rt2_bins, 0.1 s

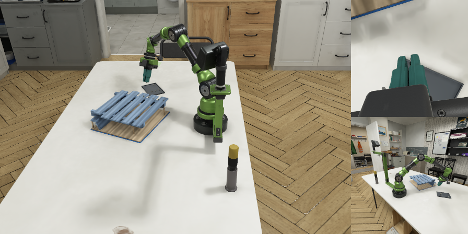R 365 -318 103, 18 33 -93, 89 -46 1, 6. Camera 27 1501 971, 8 -85 -52, -100 -8 -3

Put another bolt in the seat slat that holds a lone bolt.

0 130 143 135 116 134 134 255
